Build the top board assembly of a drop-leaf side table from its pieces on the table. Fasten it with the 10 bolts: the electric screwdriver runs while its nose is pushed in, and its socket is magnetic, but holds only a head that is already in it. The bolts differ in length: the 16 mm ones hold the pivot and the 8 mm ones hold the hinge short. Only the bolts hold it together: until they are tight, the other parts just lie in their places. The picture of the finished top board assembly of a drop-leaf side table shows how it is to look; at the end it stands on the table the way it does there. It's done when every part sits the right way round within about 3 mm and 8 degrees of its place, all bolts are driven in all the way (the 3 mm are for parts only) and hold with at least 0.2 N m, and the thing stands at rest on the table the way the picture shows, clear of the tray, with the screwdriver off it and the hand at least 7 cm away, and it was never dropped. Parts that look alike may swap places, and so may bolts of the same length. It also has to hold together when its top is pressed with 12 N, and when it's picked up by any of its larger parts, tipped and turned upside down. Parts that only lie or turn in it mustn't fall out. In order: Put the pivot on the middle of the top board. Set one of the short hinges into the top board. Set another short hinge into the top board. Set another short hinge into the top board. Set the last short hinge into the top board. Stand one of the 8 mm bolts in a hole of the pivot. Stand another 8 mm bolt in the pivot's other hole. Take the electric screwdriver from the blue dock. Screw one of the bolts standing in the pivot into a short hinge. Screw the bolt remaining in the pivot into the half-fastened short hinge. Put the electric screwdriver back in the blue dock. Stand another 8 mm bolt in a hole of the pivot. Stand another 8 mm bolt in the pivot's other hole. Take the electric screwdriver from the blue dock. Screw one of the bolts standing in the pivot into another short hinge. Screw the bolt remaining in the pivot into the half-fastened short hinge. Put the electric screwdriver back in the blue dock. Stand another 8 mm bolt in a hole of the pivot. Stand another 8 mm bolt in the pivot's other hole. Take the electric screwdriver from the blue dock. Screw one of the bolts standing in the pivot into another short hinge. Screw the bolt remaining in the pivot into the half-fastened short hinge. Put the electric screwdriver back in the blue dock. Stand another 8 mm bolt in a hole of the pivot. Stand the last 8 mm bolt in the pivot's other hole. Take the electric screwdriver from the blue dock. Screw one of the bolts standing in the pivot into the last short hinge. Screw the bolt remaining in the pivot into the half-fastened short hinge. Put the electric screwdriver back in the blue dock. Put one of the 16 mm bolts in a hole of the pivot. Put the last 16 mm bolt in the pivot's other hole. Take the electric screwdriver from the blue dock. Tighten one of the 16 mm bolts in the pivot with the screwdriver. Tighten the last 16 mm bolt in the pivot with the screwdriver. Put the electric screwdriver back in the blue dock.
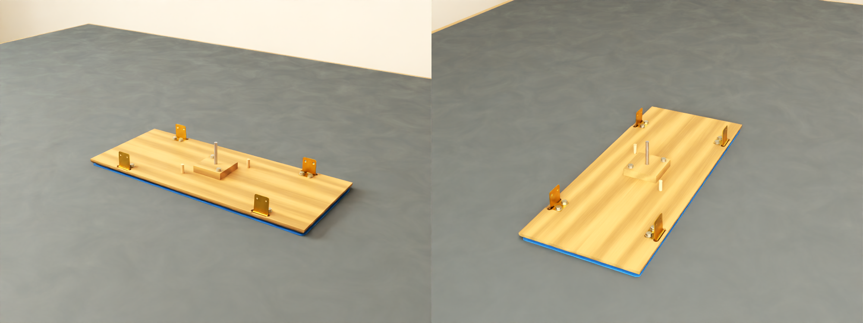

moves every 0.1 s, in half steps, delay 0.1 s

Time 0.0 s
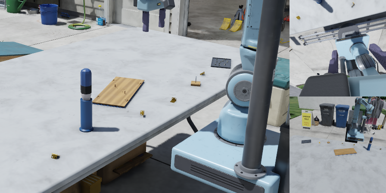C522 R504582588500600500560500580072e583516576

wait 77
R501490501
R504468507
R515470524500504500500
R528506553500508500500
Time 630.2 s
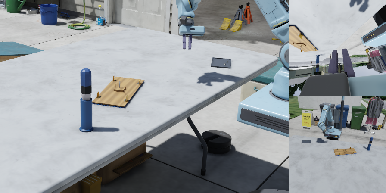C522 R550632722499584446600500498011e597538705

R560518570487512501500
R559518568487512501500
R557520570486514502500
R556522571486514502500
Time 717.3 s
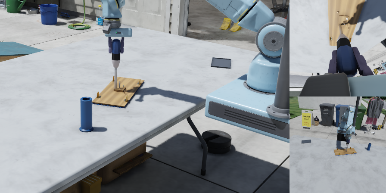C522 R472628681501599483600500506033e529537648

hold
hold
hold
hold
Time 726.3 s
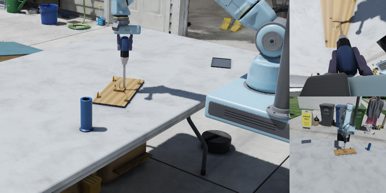C522 R480626686502599483600500506033e534533653

R500508500
hold
R500508500
hold
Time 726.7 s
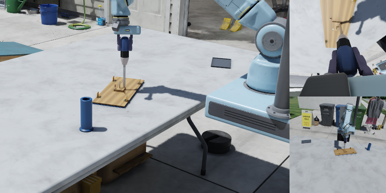C522 R480626686502598483600500506033e534533653

R499510499
hold
R500508500
hold
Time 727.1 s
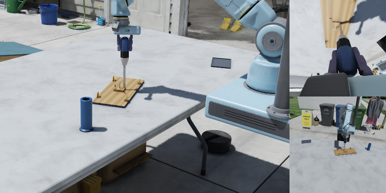C522 R480627686502599483600499506033e534533652

hold
hold
hold
hold
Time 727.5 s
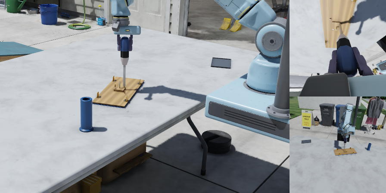C522 R480626686502599483600499506033e534533653

hold
R499510499
R499510499
R500508500
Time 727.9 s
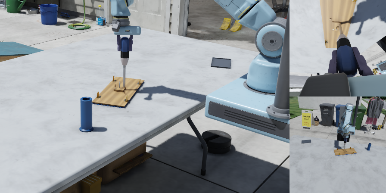C522 R480627686501599483600500506033e534533653

hold
R500510497
hold
hold
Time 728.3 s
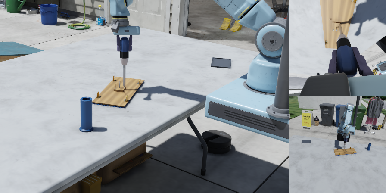C522 R480627685502599484600499506033e534533652

hold
hold
hold
R500510500
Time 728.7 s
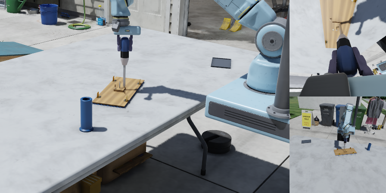C522 R480627686502599483600499506033e534533652

hold
hold
R499510499
hold
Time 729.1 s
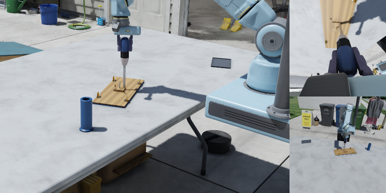C522 R480627686502599483600499506033e534533653

hold
R500510497
hold
R499510499
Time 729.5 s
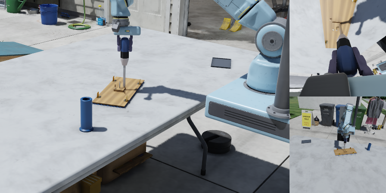C522 R480627686502599483600499506033e534533652

hold
R500510500
hold
R499512499
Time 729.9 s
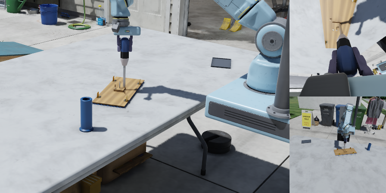C522 R480627686502599483600499506033e534533653

hold
hold
R501510499
hold
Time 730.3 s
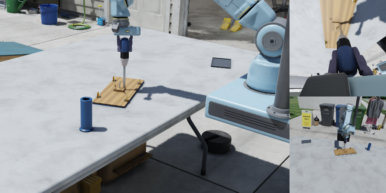C522 R480627686502599483600499506033e534533653

hold
R499510499
hold
R499510499
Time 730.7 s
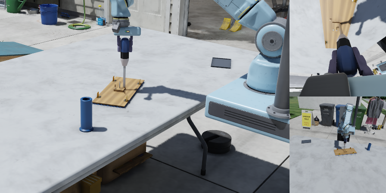C522 R480628686502599483600499506033e534533653

hold
R499512499
hold
hold
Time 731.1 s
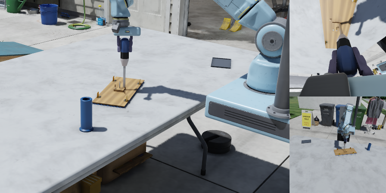C522 R480628686502599483600499506033e533533653

hold
hold
Re505502511
hold
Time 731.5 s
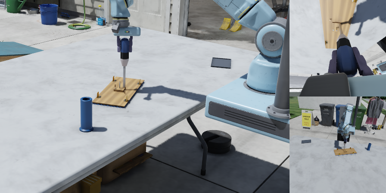C522 R480628686502599483600499506033e533533653

hold
hold
hold
R500510500
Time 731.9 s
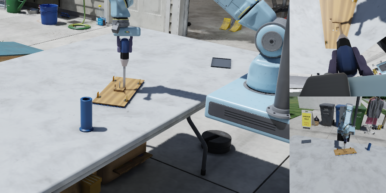C522 R480628686502599483600499506033e534533654

hold
hold
R499510499
hold
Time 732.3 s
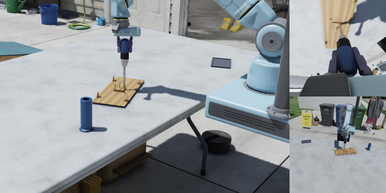C522 R480628686502599483600499506033e534533654

R500512500
hold
R500510500
hold
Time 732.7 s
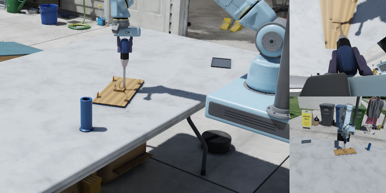C522 R480628686502599483600499507033e534534654

R499512499
hold
hold
hold
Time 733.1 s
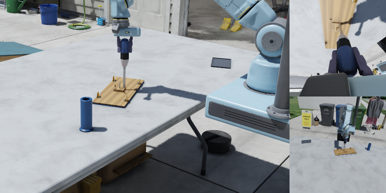C522 R480628686502599483600499506033e534534654

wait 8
R499502499
R497478497
R493452487
R488430464497498503500
R486430444500496500500
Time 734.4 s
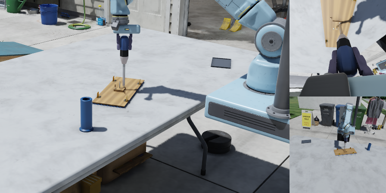C522 R479623685501599483600500506033e535531652

R477448423500492500500
R474468412500492500500
R471478409500492500500
R470478404500490500500
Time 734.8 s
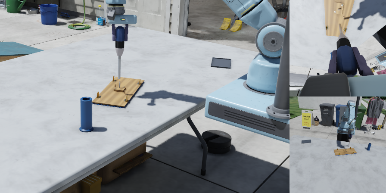C522 R475612669502598483599500511033e537524643

R472476406500490500500
R472474406500490500500
R474476409499490499500
R474480403499488499500
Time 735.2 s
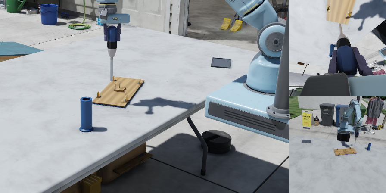C522 R468607646503598483598500519033e536521629

R473480402500490500500
R470480402500490500500
R467478401500490500500
R466478403500490500500
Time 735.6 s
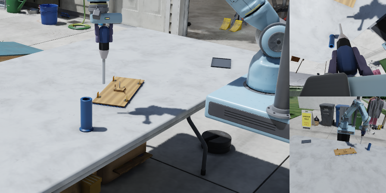C522 R463603627504598483597500526033e535521622

R469478403500490500500
R470478404500492500500
R470482404500492500500
R474500420500494500500
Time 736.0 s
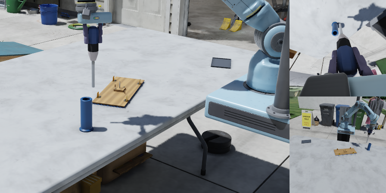C522 R456598603506598484594500533033e531526609

R484542451500496500500
R496576484
R501586501499498501500
R501576504
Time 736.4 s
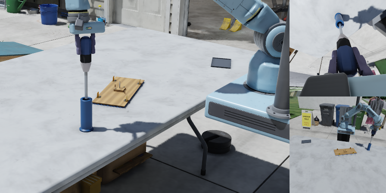C522 R453607594506599484593500536033e527531606

R500566503
R499554501
R503542500
R503526500
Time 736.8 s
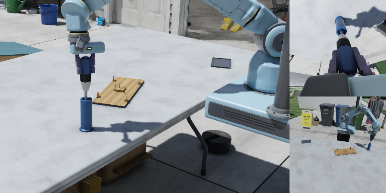C522 R453622594506598483593501536033e524536606

R500512500
R500502500
hold
hold
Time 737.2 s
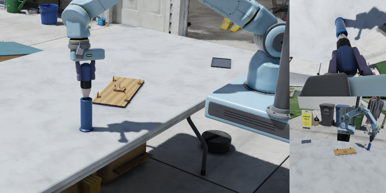C522 R453626594506598483593501536033e523538606

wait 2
R500500500
R500506500
R501512499
R501512499
